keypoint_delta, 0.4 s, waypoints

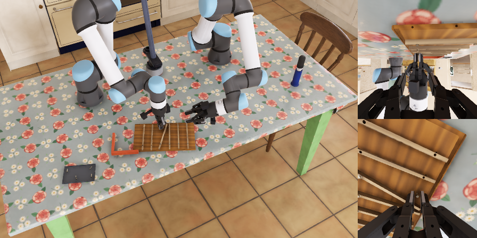R -114 1352 1217, 0 100 0, -40 0 92, 12. L 34 1298 1221, -93 37 0, 0 -1 -100, 48. Camera 2151, -1 73 68, 100 1 0

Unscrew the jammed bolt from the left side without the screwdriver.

R501500500473500501527500500 L500500500500500500500500500
